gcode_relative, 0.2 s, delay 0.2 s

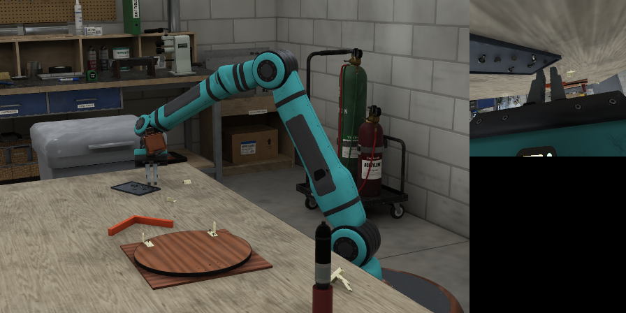R 564 -459 32, 21 71 -67, -96 28 0, 10. Camera 1220 1724 644, -39 -89 -23, -91 41 -2

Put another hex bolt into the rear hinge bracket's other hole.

G91 G1 X-0.5 Y-0.4 Z-4.7 A2.4 B-0.4 C-0.1 S10.1
